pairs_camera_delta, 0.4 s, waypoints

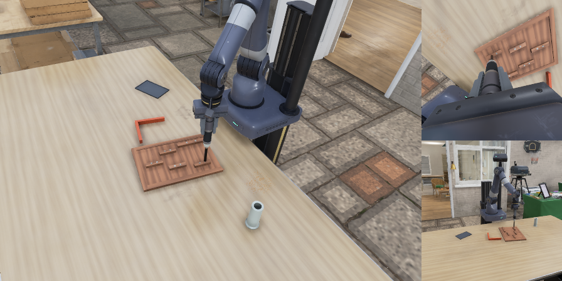R -9 -37 1063, -8 74 67, -97 9 -22, 30. Base. Camera 1641, 8 -73 -68

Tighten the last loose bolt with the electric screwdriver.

position x=+0 y=+3 z=+4 rotation rx=+0.1 ry=+0.0 rz=+0.0 grip=-29 | base forward=+0 left=+0 turn_left=+0.0
